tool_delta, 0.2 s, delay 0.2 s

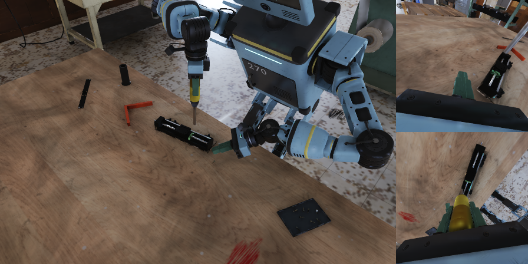R -5 585 841, 0 100 0, 0 0 100, 35. L 69 788 743, -90 44 -2, -2 0 100, 0. Base. Camera 879, 0 68 73, 100 -1 0

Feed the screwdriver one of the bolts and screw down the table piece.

R549581498500500500490 L500500500
